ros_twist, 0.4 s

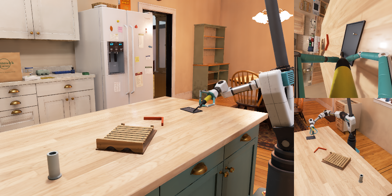R 646 -211 34, 20 86 -47, -40 -37 -84, 19, tips 0 -17 166, 15 7 166, -13 7 166. Base. Camera -230 1257 446, 68 -70 -20, -72 -69 -1

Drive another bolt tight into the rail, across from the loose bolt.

twist: {linear: {x: 0.000, y: 0.004, z: 0.003}, angular: {x: 0.00, y: 0.00, z: 0.00}}
gripper: {position: 0.005}
thumb: {thumb_x: 0.000, thumb_y: 0.000, thumb_z: 0.000}
index: {index_x: 0.000, index_y: 0.000, index_z: 0.000}
middle: {middle_x: 0.000, middle_y: 0.000, middle_z: 0.000}
cmd_vel: {linear: {x: 0.000, y: 0.000}, angular: {z: 0.000}}
